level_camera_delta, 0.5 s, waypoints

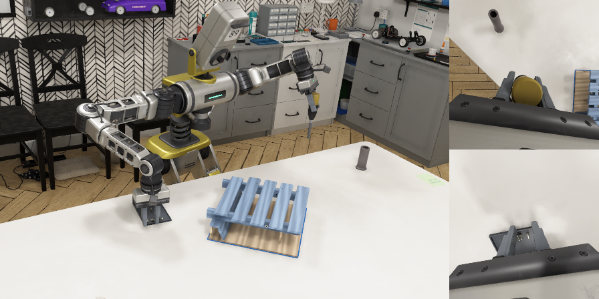R -177 924 1377, 0 100 1, -90 0 -43, 30. L 411 659 1862, 38 91 -16, -41 1 -91, 36. Base. Camera 944, 3 42 90, 100 -7 0

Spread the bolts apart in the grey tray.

R493500516500501500500 L500499500499501500490 B500500500
